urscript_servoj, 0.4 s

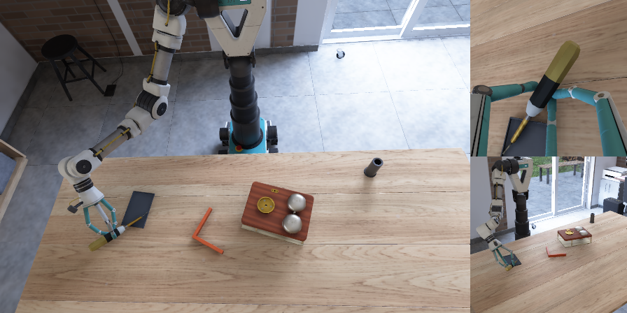R joints 32 21 23 68 38 -77 99, 704 -498 802, 62 27 -74, -39 -70 -59, 17, tips 0 -25 198, 4 9 195, -4 9 195. Torso joints 398. Base. Camera 951 65 1808, -49 -9 -86, -2 100 -9
servoj([0.5567, 0.3622, 0.3930, 1.1924, 0.6715, -1.3526, 1.7287])
rq_move(230)
set_thumb([0.000, -0.025, 0.198])
set_index([0.004, 0.009, 0.195])
set_middle([-0.004, 0.009, 0.195])
set_torso([0.398])
set_base([0.000, 0.000, 0.0000])

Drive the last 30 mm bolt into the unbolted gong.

servoj([0.5886, 0.3827, 0.3736, 1.1393, 0.7098, -1.3712, 1.6692])
rq_move(232)
set_thumb([0.000, 0.008, 0.186])
set_index([-0.007, -0.016, 0.185])
set_middle([0.008, -0.015, 0.185])
